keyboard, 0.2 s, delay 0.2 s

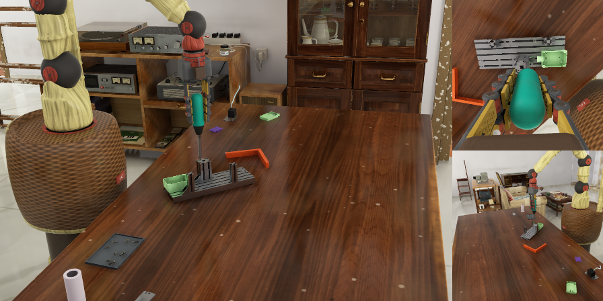R -112 554 1592, -1 100 1, -91 0 -41, 36. Base. Camera 809, -2 39 92, 100 4 0

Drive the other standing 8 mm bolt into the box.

> a37 f16 s14 x36
